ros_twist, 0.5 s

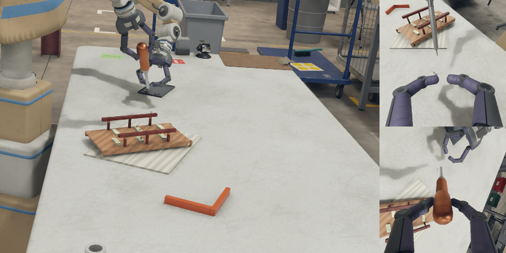R 437 2 245, 26 41 -87, 65 60 47, 29, tips 0 -24 145, 0 22 146. L 416 173 84, 0 -76 -65, -100 0 0, 13, tips 0 15 130, 0 -15 130. Base. Camera 1027 -1787 739, -21 91 -36, 96 26 9

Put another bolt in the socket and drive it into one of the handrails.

right_twist: {linear: {x: 0.098, y: -0.105, z: 0.052}, angular: {x: -0.47, y: -0.37, z: 0.43}}
right_gripper: {position: 0.014}
right_thumb: {thumb_x: 0.000, thumb_y: 0.000, thumb_z: 0.000}
right_index: {index_x: 0.000, index_y: 0.000, index_z: 0.000}
left_twist: {linear: {x: -0.021, y: 0.151, z: 0.010}, angular: {x: 0.08, y: -0.12, z: -0.10}}
left_gripper: {position: 0.022}
left_thumb: {thumb_x: 0.000, thumb_y: 0.016, thumb_z: 0.000}
left_index: {index_x: 0.000, index_y: -0.016, index_z: 0.000}
cmd_vel: {linear: {x: 0.000, y: 0.000}, angular: {z: 0.000}}
